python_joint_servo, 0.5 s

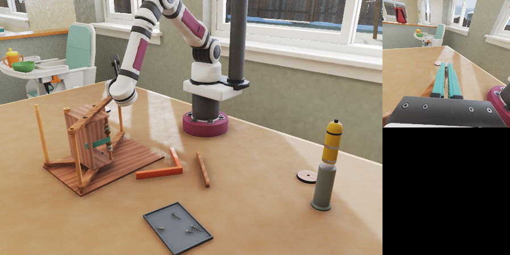R joints -10 47 103 -93 124 -68, 278 -137 966, -49 -85 -17, -87 50 3, 6. Camera 865 758 1261, -66 -64 -40, -69 72 0
arm.servo_j([-0.172, 0.816, 1.804, -1.630, 2.171, -1.183])
arm.gripper.move(0.006)

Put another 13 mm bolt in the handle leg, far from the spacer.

arm.servo_j([-0.171, 0.813, 1.802, -1.637, 2.176, -1.190])
arm.gripper.move(0.000)
